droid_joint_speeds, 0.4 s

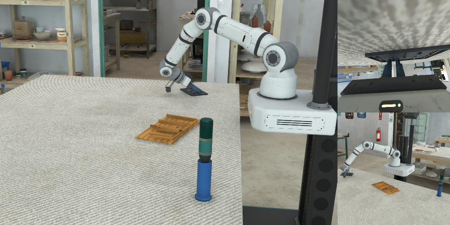R joints 37 67 75 -49 77 -35, 410 -470 778, -73 -37 -58, 45 -89 0, 11. Torso joints 480. Base. Camera 301 1738 1335, 11 -95 -30, -99 -12 1

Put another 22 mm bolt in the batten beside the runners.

[0.00, 0.01, -0.01, 0.00, 0.00, 0.00, 1.00, 0.000, 0.000, 0.000, 0.000]
